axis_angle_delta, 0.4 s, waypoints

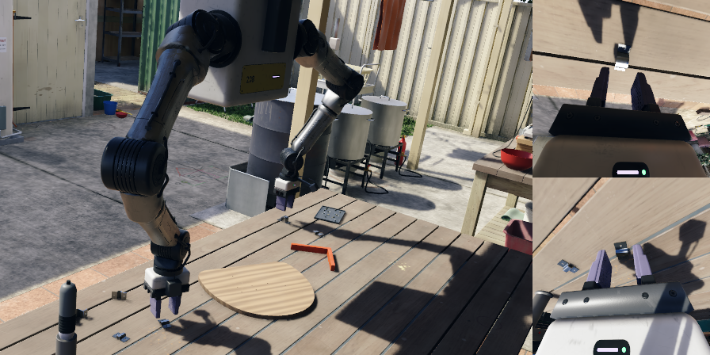R 86 -313 38, 0 0 -100, 43 90 0, 36. L -54 495 61, 0 1 -100, -5 -100 -1, 36. Base. Camera 884 -1315 801, -47 83 -30, 84 53 13

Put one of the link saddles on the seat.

right position: -0.1 0.0 -2.2
left position: 0.0 0.0 0.0
base: 0.0 0.0 0.0
